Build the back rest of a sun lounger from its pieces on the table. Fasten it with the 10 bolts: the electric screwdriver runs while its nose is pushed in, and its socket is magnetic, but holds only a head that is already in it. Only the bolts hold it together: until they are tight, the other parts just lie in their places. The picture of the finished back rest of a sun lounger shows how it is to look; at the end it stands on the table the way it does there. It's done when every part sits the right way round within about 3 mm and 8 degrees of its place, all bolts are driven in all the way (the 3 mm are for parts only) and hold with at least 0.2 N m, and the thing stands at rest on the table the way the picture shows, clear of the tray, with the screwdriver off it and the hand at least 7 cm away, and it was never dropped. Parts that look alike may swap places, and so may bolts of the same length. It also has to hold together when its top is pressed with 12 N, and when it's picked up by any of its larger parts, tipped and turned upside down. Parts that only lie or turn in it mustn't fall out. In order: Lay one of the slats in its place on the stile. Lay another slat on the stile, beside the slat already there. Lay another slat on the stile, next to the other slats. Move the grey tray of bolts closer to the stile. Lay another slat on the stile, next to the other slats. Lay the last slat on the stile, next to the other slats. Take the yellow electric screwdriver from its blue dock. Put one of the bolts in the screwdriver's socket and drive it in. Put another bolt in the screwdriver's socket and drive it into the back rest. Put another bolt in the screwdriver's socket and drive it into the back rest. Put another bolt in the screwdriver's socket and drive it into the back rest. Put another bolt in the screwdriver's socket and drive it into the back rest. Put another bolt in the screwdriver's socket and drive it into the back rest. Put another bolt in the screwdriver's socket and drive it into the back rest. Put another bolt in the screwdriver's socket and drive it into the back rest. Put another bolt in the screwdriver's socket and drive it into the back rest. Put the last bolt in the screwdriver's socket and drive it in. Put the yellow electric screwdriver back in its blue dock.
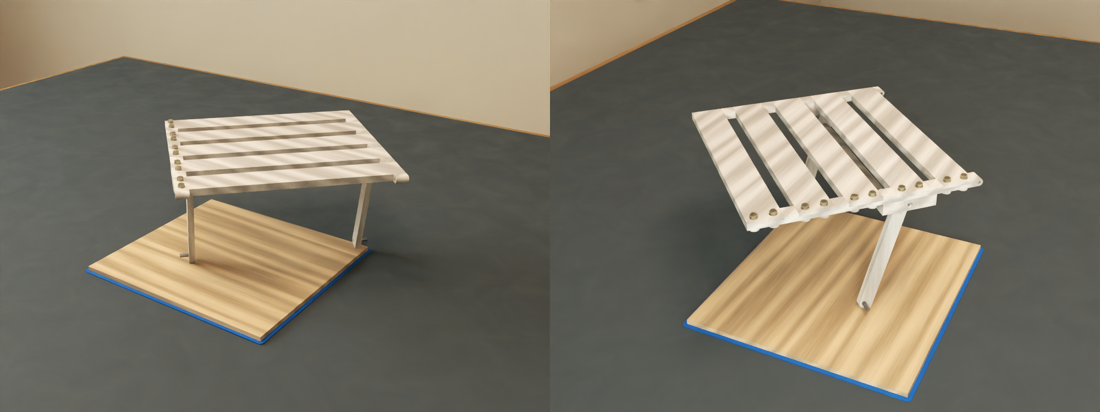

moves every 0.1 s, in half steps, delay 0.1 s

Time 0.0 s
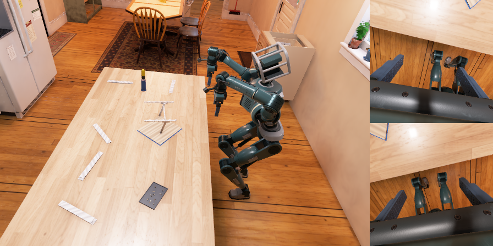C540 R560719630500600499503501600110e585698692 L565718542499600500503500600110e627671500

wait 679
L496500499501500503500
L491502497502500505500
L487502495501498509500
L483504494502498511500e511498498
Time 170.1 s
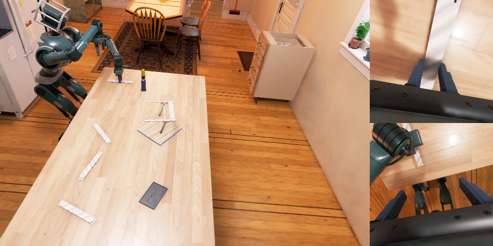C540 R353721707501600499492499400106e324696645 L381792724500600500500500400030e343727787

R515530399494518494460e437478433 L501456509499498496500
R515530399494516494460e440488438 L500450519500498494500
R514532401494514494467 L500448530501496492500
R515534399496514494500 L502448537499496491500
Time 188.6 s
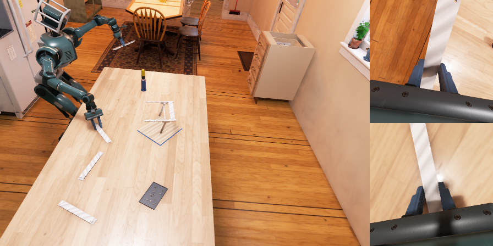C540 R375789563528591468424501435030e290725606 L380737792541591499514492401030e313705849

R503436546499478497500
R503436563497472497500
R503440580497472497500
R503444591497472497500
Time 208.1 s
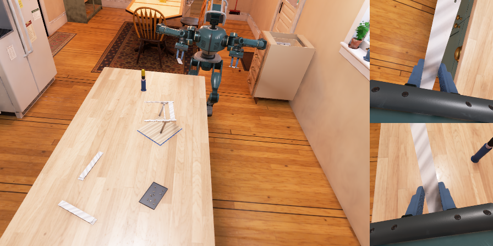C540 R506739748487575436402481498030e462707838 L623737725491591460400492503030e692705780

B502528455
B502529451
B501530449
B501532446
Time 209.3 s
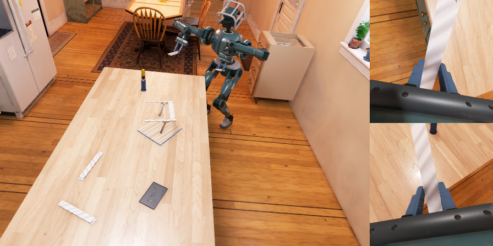C540 R500739784457575451414481547030e507707885 L591737706473591469415492552030e677705719

B503540434
B503540434
B502540434
B502539435
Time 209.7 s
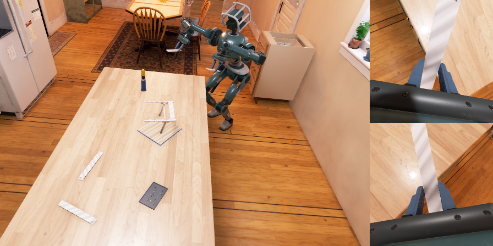C540 R503739798448575460425481563030e530707896 L576737704467591476427492568030e663705699

B502538436
B502538437
B502537438
B502537439
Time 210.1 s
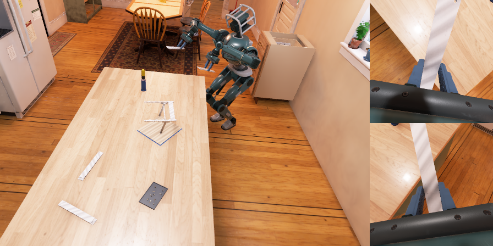C540 R508739812441575471438481576030e553707902 L562737705463591482441492581030e646705683

B502535442
B502533445
B502532446
B502531449
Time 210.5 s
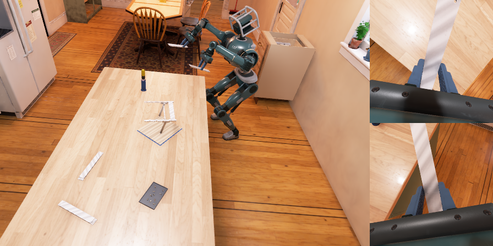C540 R515739823437575482453481586030e575707903 L549737708460591489457492590030e629705672

B501529452
B501528454
B501526457
B501524461
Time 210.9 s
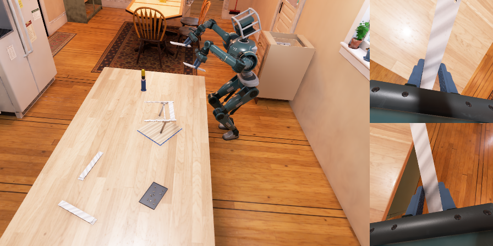C540 R521739830435575490464481591030e589707902 L540737711459591494469492595030e617705667

B501521465
B500519469
B500516472
B500514475
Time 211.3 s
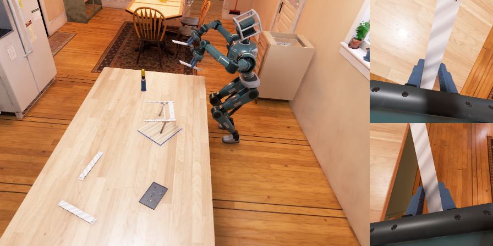C540 R527739835434575498475481595030e602707899 L533737715459591499479492597030e604705662

B500512480
B500510484
B500507489
B500504493
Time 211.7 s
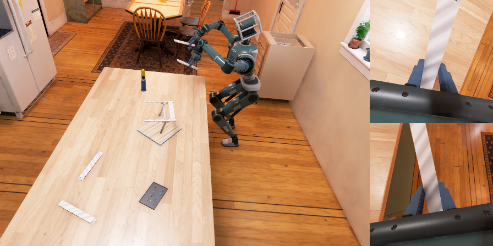C540 R531739838434575502481481596030e610707897 L529737718459591502486492599030e597705660

B500502496
hold
hold
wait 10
B500503500
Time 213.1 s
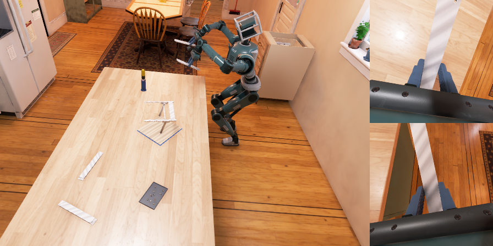C540 R532739838434575503482481597030e612707897 L528737719459591502487492599030e595705660

B500506500
B501509500
B501511500
B501514500
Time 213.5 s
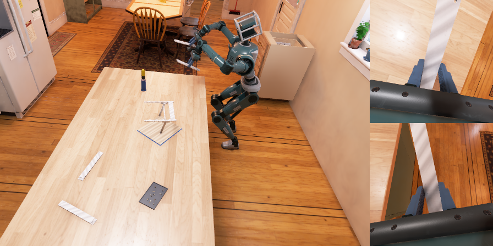C540 R531739836434575503482481597030e611707894 L528737716459591502487492599030e595705658

B501517501
B501520501
B501522500
B501524500
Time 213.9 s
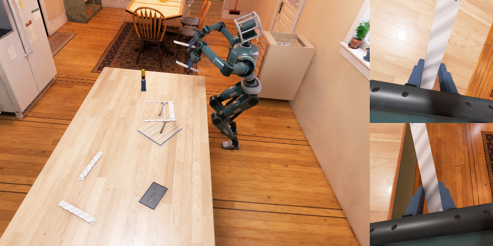C540 R530739828434575503482481597030e610707887 L527737708459591502487492599030e594705651

B501526501
B502528501
B502530500
B502532500
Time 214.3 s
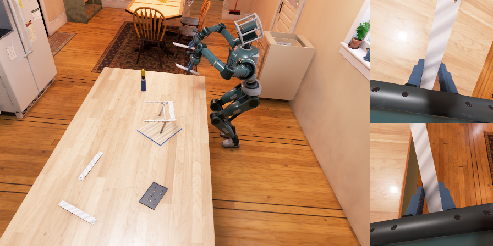C540 R529739816434575503482481596030e609707876 L526737696459591502487492599030e593705639

B502534501
B502535501
B502537501
B502537501
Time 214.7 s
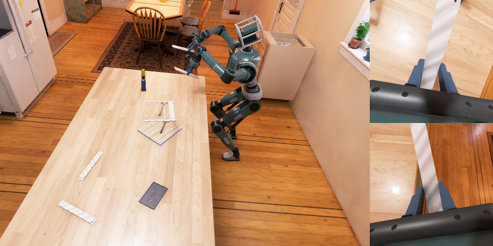C540 R527739798434575503482481596030e607707857 L524737679459591502486492599030e591705620

B502538501
B502539500
B502540500
B502539501
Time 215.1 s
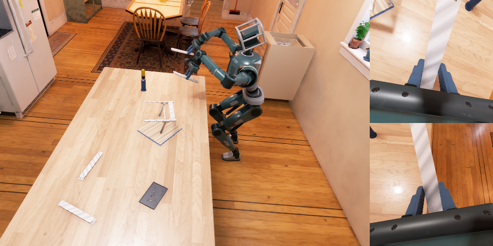C540 R525739781434575502482481596030e605707840 L523737661459591502486492599030e590705603

B502539501
B502539501
B502539501
B502538501
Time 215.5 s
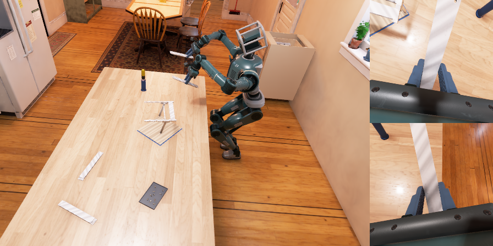C540 R524739763434575502481481596030e603707822 L521737644459591502486492599030e589705586

B502537501
B502536501
B502535500
B502533500
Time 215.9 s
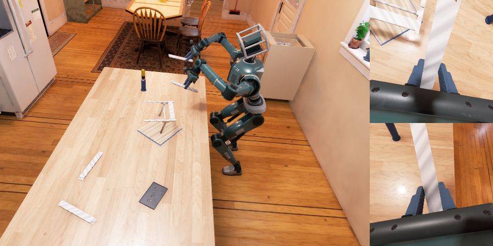C540 R522739747434575502481481596030e601707807 L520737627459591502486492599030e587705570

B502532501
B502530501
B502528500
B502527500
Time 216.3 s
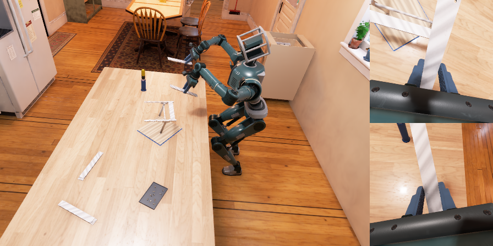C540 R521739735434575502481481596030e600707796 L519737615459591502486492599030e587705559

B501525501
B501522501
B501519500
B501517500
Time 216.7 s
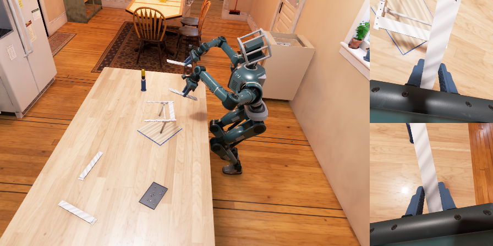C540 R520739724434575502481481596030e599707785 L518737605459591502485492599030e586705548

B501514500
B501512500
B500509500
B500506501
